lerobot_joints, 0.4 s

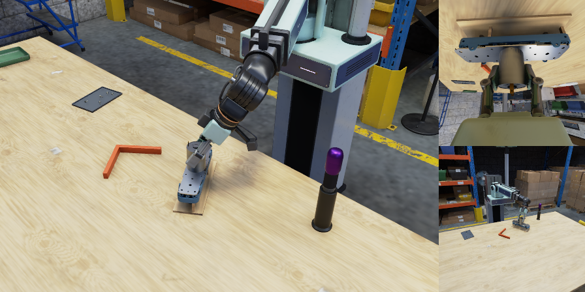R joints -24 81 20 20 -34 -77 86, 572 96 98, 31 -45 -84, 83 56 0, 47. Torso joints 640. Base. Camera 1170 742 753, -59 -56 -58, -69 73 0
{"j1.pos": -23.6, "j2.pos": 80.7, "j3.pos": 19.8, "j4.pos": 20.1, "j5.pos": -33.6, "j6.pos": -76.6, "j7.pos": 86.2, "grip.pos": 49, "t1.pos": 640.0, "forward.pos": 0.0, "left.pos": 0.0, "turn_left.pos": 0.0}

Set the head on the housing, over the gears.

{"j1.pos": -22.7, "j2.pos": 81.1, "j3.pos": 19.6, "j4.pos": 19.9, "j5.pos": -31.5, "j6.pos": -76.5, "j7.pos": 84.8, "grip.pos": 39, "t1.pos": 640.3, "forward.pos": 0.0, "left.pos": 0.0, "turn_left.pos": 0.0}
